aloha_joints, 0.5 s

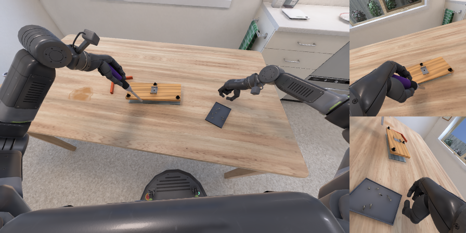R joints 74 64 -80 87 107 -48 -35, 522 -308 58, -4 9 -100, 67 74 4, 1, tips 18 35 107, 18 59 108, 6 43 74, -10 40 66, -22 39 59. L joints 60 49 -34 113 65 -86 53, 506 192 222, -5 -37 -93, -100 1 5, 22, tips 15 -27 124, 23 -62 125, 6 -66 125, -11 -43 57, -22 -41 51. Torso joints 241. Base. Head -3 53. Camera 109 -5 554, 53 -4 -85, -6 -100 0
[1.050, 0.848, -0.598, 1.971, 1.126, -1.493, 0.927, 0.23, 0.015, -0.027, 0.124, 0.023, -0.062, 0.125, 0.006, -0.066, 0.125, -0.011, -0.043, 0.057, -0.022, -0.041, 0.051, 1.285, 1.116, -1.393, 1.516, 1.872, -0.846, -0.618, 0.01, 0.018, 0.035, 0.107, 0.018, 0.059, 0.108, 0.006, 0.043, 0.074, -0.010, 0.040, 0.066, -0.022, 0.039, 0.059, 0.241, 0.000, 0.000, 0.000, -0.059, 0.922]

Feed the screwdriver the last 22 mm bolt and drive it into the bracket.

[1.050, 0.848, -0.598, 1.971, 1.127, -1.494, 0.926, 0.08, 0.016, -0.050, 0.116, 0.022, -0.052, 0.121, 0.006, -0.055, 0.121, -0.010, -0.043, 0.056, -0.021, -0.041, 0.052, 1.299, 0.959, -1.357, 1.276, 2.050, -1.206, -1.192, 0.02, 0.018, 0.035, 0.107, 0.018, 0.060, 0.108, 0.006, 0.043, 0.074, -0.010, 0.041, 0.065, -0.022, 0.039, 0.059, 0.241, 0.000, 0.000, 0.000, -0.059, 0.922]
